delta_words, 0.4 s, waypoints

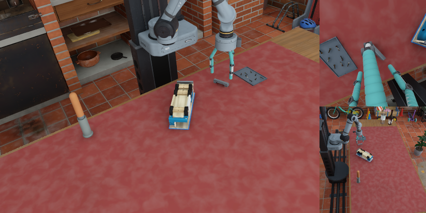R 224 848 1270, -3 100 -4, -66 -5 -75, 108. Base. Camera 906, -8 63 77, 99 13 0

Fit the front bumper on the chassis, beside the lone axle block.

R left 2 down 43 tipaway 0
